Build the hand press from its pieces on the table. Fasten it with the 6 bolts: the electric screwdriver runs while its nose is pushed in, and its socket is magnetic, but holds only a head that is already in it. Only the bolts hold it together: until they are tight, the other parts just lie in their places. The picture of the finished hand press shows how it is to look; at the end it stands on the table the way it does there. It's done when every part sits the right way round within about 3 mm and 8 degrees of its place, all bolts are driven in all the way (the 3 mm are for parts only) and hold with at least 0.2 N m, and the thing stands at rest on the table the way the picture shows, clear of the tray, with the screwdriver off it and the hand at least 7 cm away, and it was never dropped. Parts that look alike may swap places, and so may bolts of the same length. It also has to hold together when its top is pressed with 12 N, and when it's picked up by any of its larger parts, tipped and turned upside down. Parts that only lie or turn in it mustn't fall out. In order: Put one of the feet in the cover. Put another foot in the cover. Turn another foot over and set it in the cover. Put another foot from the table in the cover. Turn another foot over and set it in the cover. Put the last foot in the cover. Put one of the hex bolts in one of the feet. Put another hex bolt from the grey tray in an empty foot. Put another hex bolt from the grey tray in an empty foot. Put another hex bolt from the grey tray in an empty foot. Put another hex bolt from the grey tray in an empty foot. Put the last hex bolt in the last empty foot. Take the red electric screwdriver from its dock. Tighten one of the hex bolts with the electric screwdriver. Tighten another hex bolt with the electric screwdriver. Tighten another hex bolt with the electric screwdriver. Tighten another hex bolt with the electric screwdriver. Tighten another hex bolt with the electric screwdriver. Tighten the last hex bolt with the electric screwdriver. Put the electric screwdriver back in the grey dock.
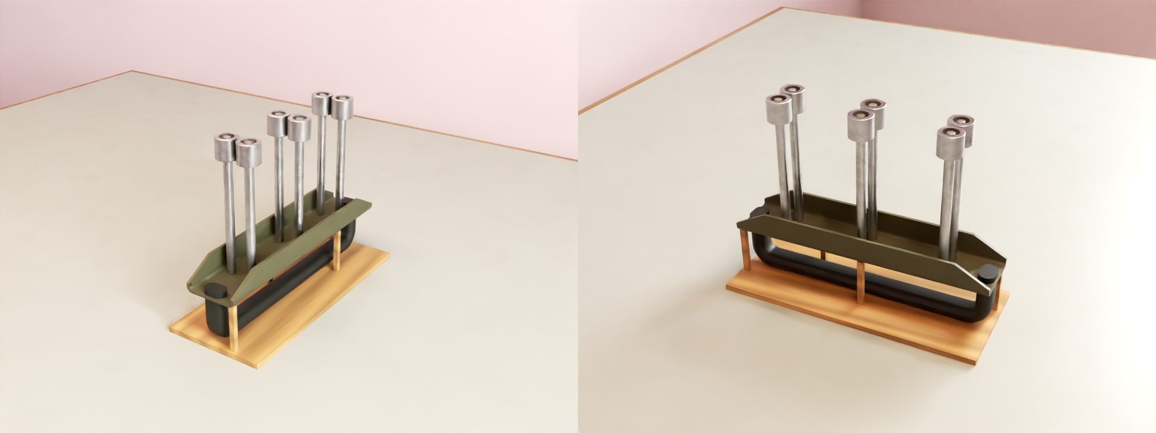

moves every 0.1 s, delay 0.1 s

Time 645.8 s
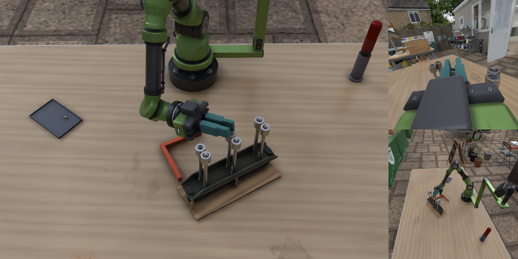C551 R516682400586482452451496413014e476623462

hold
hold
hold
hold
hold
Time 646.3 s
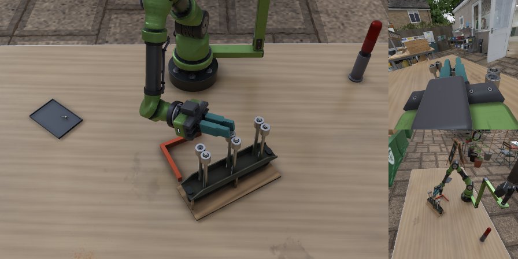C551 R516682400586482452451496413014e476623462

hold
hold
hold
hold
hold
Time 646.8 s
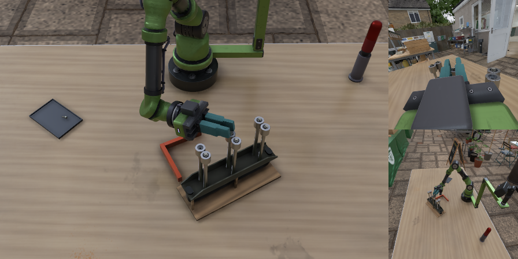C551 R516682400586482452451496413014e476623462

hold
hold
hold
hold
hold
